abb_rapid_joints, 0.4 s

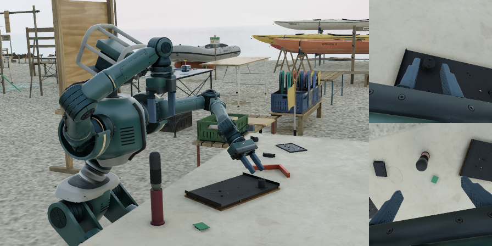R joints 131 45 -87 99 -54 115 -117, 361 -206 1112, 0 0 -100, 0 100 0, 110. L joints 99 59 -109 118 -130 42 55, 538 188 843, 68 -30 -67, -40 -92 0, 39. Torso joints 253. Base. Camera 1066 -1450 1379, -44 87 -20, 89 45 -3
T_ROB_R: MoveAbsJ [130.9,45.5,-86.9,98.8,-54.0,115.4,-117.4], vmax, fine, tool0;
T_ROB_R: g_MoveTo 110.0;
T_ROB_L: MoveAbsJ [98.5,59.4,-109.2,117.6,-130.1,41.7,55.1], vmax, fine, tool0;
T_ROB_L: g_MoveTo 39.0;
Set_torso [252.8];
Set_base [0.0,0.0,0.0];

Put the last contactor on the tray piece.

T_ROB_L: MoveAbsJ [99.5,59.6,-108.8,117.8,-128.3,42.3,54.0], vmax, fine, tool0;
Set_base [-0.2,0.2,0.0];
